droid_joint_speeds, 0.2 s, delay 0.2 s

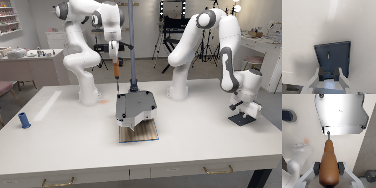R joints 26 -35 13 139 8 75 -55, 333 -106 414, 0 1 -100, 100 0 0, 35. L joints -40 20 1 139 0 20 64, 436 666 62, 0 0 -100, -98 -22 0, 18. Camera 1289 -27 695, -88 6 -47, 7 100 -2

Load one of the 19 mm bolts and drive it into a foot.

[0.01, 0.02, 0.02, 0.08, 0.01, -0.10, 0.01, 0.69, 0.00, 0.20, 0.00, -0.07, -0.01, -0.13, -0.06, 0.87]
